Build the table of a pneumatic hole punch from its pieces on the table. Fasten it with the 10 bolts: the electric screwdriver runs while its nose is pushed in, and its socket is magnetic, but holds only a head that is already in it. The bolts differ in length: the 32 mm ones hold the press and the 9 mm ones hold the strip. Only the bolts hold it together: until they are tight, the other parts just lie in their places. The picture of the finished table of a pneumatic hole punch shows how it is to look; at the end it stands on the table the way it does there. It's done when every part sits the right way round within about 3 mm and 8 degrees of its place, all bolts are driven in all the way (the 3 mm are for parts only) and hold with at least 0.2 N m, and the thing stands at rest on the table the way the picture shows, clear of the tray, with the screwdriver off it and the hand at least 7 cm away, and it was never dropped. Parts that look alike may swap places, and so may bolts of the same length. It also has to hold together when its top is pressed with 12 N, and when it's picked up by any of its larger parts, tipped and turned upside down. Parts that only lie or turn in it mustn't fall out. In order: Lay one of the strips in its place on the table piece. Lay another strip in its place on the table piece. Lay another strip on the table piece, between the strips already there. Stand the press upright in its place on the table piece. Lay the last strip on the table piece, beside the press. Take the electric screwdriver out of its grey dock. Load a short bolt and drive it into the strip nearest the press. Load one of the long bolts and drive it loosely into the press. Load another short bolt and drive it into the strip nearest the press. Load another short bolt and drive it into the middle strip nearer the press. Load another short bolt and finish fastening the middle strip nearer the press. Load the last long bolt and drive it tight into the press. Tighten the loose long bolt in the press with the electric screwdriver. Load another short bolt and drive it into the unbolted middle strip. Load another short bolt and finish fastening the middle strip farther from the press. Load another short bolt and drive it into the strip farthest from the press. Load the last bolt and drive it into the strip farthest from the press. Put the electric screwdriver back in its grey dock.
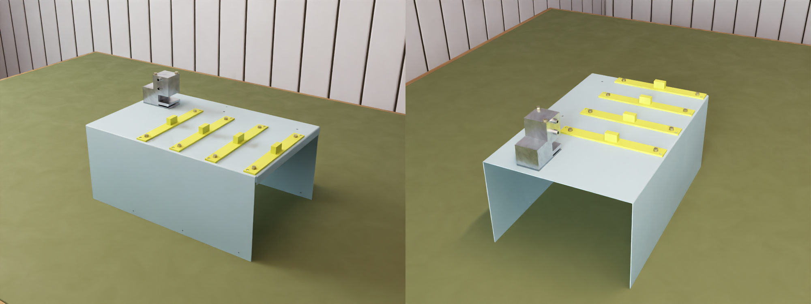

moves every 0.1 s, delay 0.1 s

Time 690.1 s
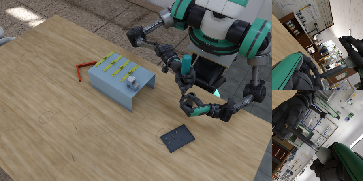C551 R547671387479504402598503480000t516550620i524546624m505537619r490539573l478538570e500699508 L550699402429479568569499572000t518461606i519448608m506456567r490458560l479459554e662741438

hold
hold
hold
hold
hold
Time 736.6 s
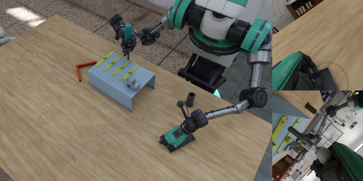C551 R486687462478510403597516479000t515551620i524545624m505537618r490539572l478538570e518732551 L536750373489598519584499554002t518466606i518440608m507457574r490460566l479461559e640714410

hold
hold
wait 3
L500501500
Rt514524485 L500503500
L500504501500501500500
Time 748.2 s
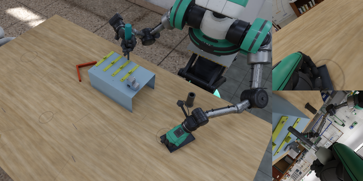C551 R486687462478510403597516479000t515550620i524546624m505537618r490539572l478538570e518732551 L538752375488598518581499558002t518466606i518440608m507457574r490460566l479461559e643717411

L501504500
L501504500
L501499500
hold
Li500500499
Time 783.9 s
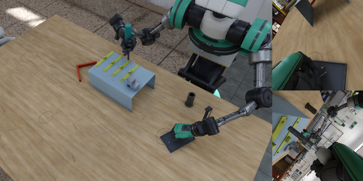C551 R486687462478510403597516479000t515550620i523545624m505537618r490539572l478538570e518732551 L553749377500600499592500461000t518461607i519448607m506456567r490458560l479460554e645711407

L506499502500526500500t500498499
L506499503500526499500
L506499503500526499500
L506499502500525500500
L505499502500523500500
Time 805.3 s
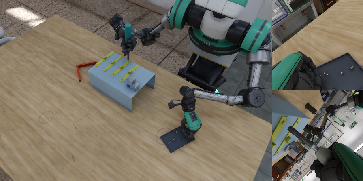C551 R486687462478510403597516479000t515551620i523545624m505537618r490539572l478538570e518732551 L558747378482598489448499585000t518461605i519448607m506456567r490459560l479460554e638716411

L501499501501502501500
L500497501502503502500
L500495502502504502500
L500493503503506503500t500499500
L500492505504507504500
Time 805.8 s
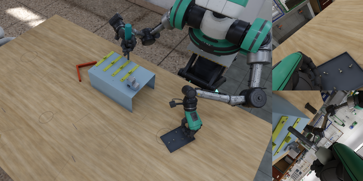C551 R486687462478510403597516479000t515551620i523545624m505537618r490539572l478538570e518732551 L558746379479597493452496588000t518461606i519448607m506456567r490459560l479460554e640716411

L500490506505508504500
L500489508505509505500
L501487510506511505500
L501486512507512506500
L501484512506512508500e517497497
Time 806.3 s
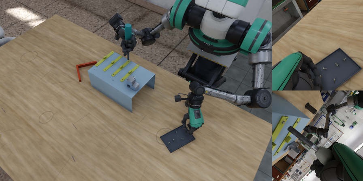C551 R486687462478510403597516479000t515551620i523545624m505537618r490539572l478538570e518732551 L557740384471595507468484593000t518461606i519448608m506456567r490459560l479460554e646716410

L501483512505512509500
L501483512504512509500
L500484513504512509500
L500485513505512509500
L501485512504512509500
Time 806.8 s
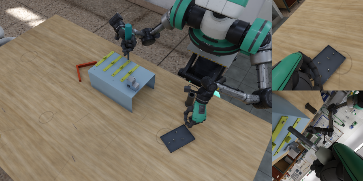C551 R486687462478510403597516479000t515551620i523545624m505537618r490539572l478538570e518732551 L557732391460589522492473596000t518461606i519448608m506456567r490459560l479460554e654715409

L503486512503512510500
L503485513503512511500
L502485512503512512500
L501485511503511511500
L500486510502511511500
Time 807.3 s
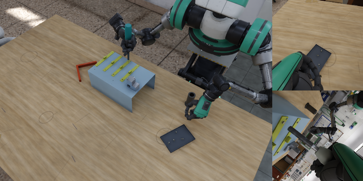C551 R486687462478510403597516479000t515551620i523545624m505537618r490539572l478538570e518732551 L558724398451579537518468593000t518461606i519448608m506456567r490459560l479460554e663716411

L500487508502511512500
L501488507502510512500
L501489507502509512500
L500489508502510512500e515501507
L499490508502510513500
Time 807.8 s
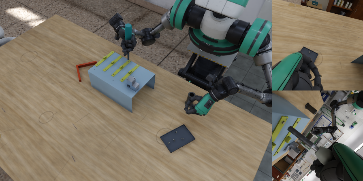C551 R486687462478510403597516479000t515551620i523545624m505537618r490539572l478538570e518732551 L557717403444566549541471586000t518461606i519448608m506456567r490459560l479460554e671718414

L499490506502509513500t500498499
L498492505502508512500
L497491502502507513500
L497492501503507513500
L498493501503507513500
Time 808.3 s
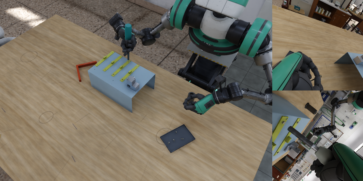C551 R486688462478510403597516479000t515551620i523545624m505537618r490539572l478538570e518732551 L556711406439551560559479578000t518461606i519448608m506456567r490459560l479460554e676720417

L498494500503507512500
L498495499503505512500
R502498498501501500500 L498495499503504512500
R507495491501502500500 L497495499504504513500
R514492483501504500500 L497496499504504512500
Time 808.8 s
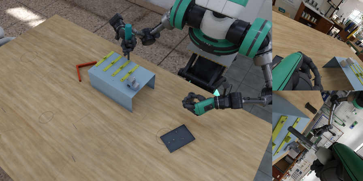C551 R486687461477510403597516479000t515551620i523545624m505537618r490539572l478538570e518732551 L555708406436535568570488571000t518461606i519448608m506456567r490459560l479460554e675725422

R520491476500506500500 L497496498504503512500
R526489470500508500500 L497496497505502512500
R532486464500509500500 L496497497506501511500
R536484461500510500500 L497497497505500510500
R537483461500510499500 L498497496506500510500
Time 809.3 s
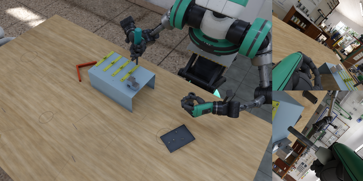C551 R498682445465510407593516467000t515551620i523545624m505537618r490539572l478538570e517732547 L553705405434514574575498567000t518461606i519448608m506456567r490459560l479460554e670732427

R538483461500510499500e489493471 L498496496506500510500
R538483460500511500500 L497497497507499509500
R537484458500511500500e495492451 L496497498507498508500
R536483456500510500500 L497496498507497507500
R535483455500510499500 L498496499506497506500
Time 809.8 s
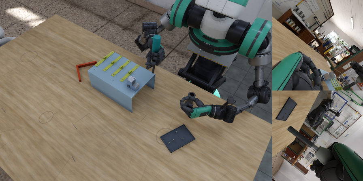C551 R515675424448511416585515449000t515551620i523545624m505537618r490539572l478538570e511727530 L551703403432494573573502568000t518461606i519448608m506456567r490459560l479460554e665737433

R533483457500510500500e513488441 L498496500506497505500
R533484458499510500500 L498496500505497504500
R536484458500510500500e519482446 L499496501504498504500
R537486459500510499500e509470454 L500497501504498503500
R534489461500510499500e500462463 L500497501503499502500
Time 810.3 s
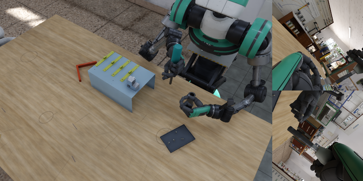C551 R531667401433511426574515435000t515551620i523545624m505537618r490539572l478538569e517720501 L550700402430482569570501571000t518461606i519448608m506456567r490459560l479460554e663740438

R526495469500508500500e496464475 L499497502502499502500
R516505481500504500500e493477490 L499498501
R507510492e492489501
R501507499500500499500 L500499501
hold
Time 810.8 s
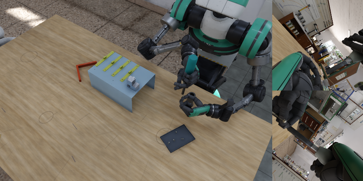C551 R540668390426510433568515428000t515551620i523545624m505537618r490539572l478538569e516706490 L550700402429479568569500572000t518461606i519448608m506456567r490459560l479460554e662741439

hold
R501498500
hold
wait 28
R502500500500497499500
R505502498500491499500
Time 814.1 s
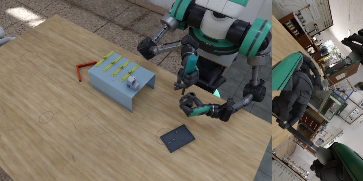C551 R540668390427510433568515428000t515551620i523545624m505537618r490539572l478538569e515706491 L550700402429479568569500572000t518461606i519448608m506456567r490459560l479460554e662741439

R507505497500487499500
R508506497500486499500
R506505498500489499500
R503502500
R501500501501498500500
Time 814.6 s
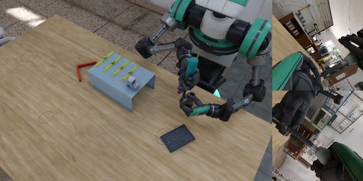C551 R544671388440510420580514442000t515551620i523545624m505537618r490539572l478538569e513708495 L550700402429479568569500572000t518461606i519448608m506456567r490459560l479460554e662741439

hold
R500499500
R500500500
R501500500501498499500
R503500500501495500500
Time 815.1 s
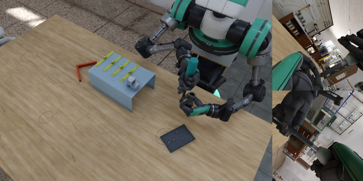C551 R544672387442510419581514443000t515551620i523545624m505537618r490539572l478538569e512708495 L550700402429479568569500572000t518461606i519448608m506456567r490459560l479460554e662741439

R501500500500499500500 L500498500
R498500502500507500500
hold
R501500501501501499500 L501498501
R502500500500497499500
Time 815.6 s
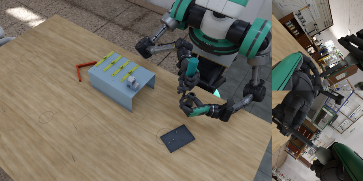C551 R544672388440510421579515441000t515551620i523545624m505537618r490539572l478538569e513708495 L550700402429479568569500572000t517461606i519448608m506456567r490459560l479460554e662741439

hold
R501500501500499500500
hold
hold
hold
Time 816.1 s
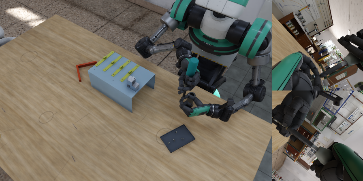C551 R544672388442511419581514443000t515551620i523545624m505537618r490539572l478538569e512708495 L550700402429479568569500572000t517461606i519448608m506456567r490459560l479460554e662741439

hold
R500499501
R500498501
hold
Lt501498500
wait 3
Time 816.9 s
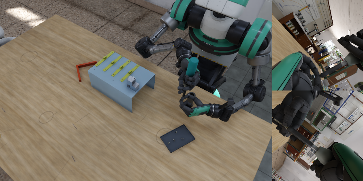C551 R544672388442511419581514443000t515551620i523545624m505537618r490539572l478538569e512708495 L550699402429479568569501572000t517460606i519448608m506456567r490459560l479460554e662741439

hold
hold
hold
R500498501
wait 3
R501499501
hold
hold
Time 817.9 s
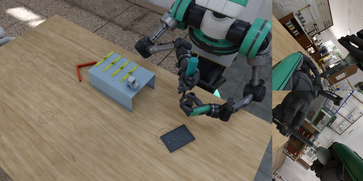C551 R544671388442510419581514443000t515551620i523545624m505537618r490539572l478538569e512708495 L550699402429479568569501572000t517460606i519448608m506456567r490459560l479460554e662741439

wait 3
Lt501499499
L499499501l500500501
Lm500500501
Lt501499500
L500500501r500500501
L500502501m500500501
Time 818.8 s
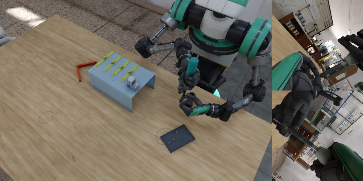C551 R544671388442510419581514443000t515551620i523545624m505537618r490539572l478538569e512708495 L550699403429479568569500572000t518461606i519448608m506456568r490459560l479460554e662741439

L501504501l500500501
L501507501
L501509500
L501511500
L501512500
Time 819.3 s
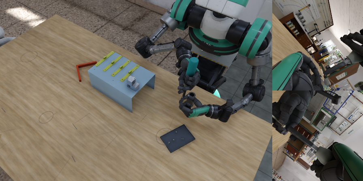C551 R544672388442510419581514443000t515551620i523545624m505537618r490539572l478538569e512708495 L550702403429479568569500572000t518461606i519448607m506456568r490459561l478460555e662742441

L500512501
L499511501
L500508501i500501500
L500505500
hold
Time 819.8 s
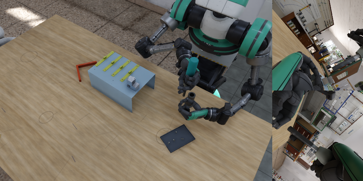C551 R544671388442510419581514443000t515551620i523545624m505537618r490539572l478538569e512708495 L550708403429479568569500572000t518461606i519448607m506456568r490459561l478460555e661743443

Lt500498499i500502499
hold
hold
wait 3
R500497501
R500495501
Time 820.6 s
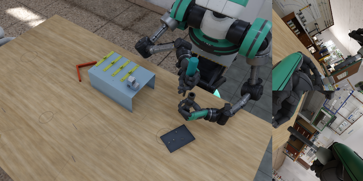C551 R544671388442510419581514443000t515551620i523545624m505537618r490539572l478538569e512708495 L550709403429479568569501572000t518461606i519448608m506456568r490459561l478460555e661743444

R500493501
R498493501501503500500
R495494502501510500500
R494495504501514500500 L500497501
R494496504500514499500 L500494501
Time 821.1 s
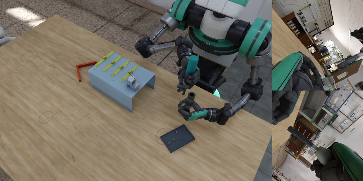C551 R543669388437510423578515439000t515551620i523545624m505537618r490539572l478538569e513706494 L550709403429479568569501572000t518461606i519448608m506456568r490459561l478460555e661743443

R495497504500511499500 L500490501
R498498502 L501488500
L501487500
L500487499
L500487500
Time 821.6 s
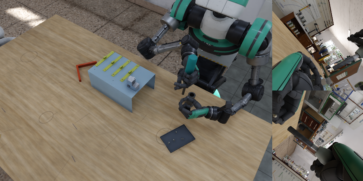C551 R540668390426510433568514428000t515551620i523545624m505537618r490539572l478538569e515706491 L550704402429479568569500572000t518461606i519448608m506456568r490459561l478460555e662742442

L500488500
L500491501
L500495501
hold
hold
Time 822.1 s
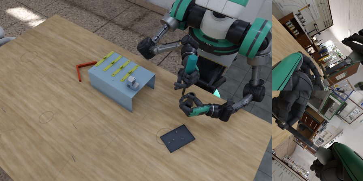C551 R541668390426510433568514428000t515551620i523545624m505537618r490539572l478538569e515706491 L550699402429479568569500572000t518461606i519448608m506456568r490459561l478460555e662741439

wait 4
Lt499497499m500500499r500500499l500500499
hold
hold
hold
Li501503498
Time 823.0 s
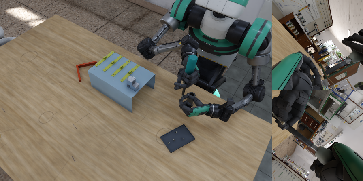C551 R541668390426510433568514428000t515551620i523545624m505537618r490539572l478538569e515706491 L550699402429479568569500572000t517460606i519448608m506456568r490459560l478460555e662741439

Lt501498498
hold
hold
hold
Li500502499
